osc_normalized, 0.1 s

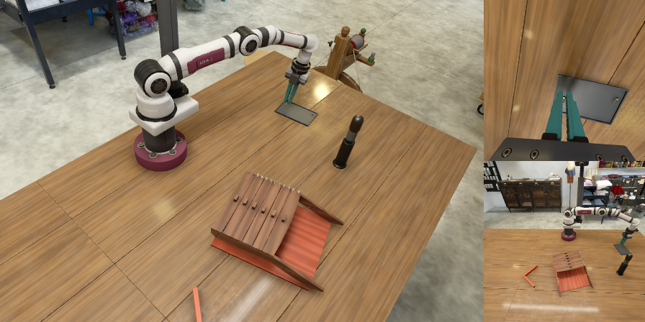R 144 525 32, -8 -10 -99, 96 24 -10, 6. Camera 682 -484 829, -41 56 -72, 75 65 8

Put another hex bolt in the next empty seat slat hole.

[0.038, -0.087, 0.026, -0.102, -0.020, 0.184, 0.99]
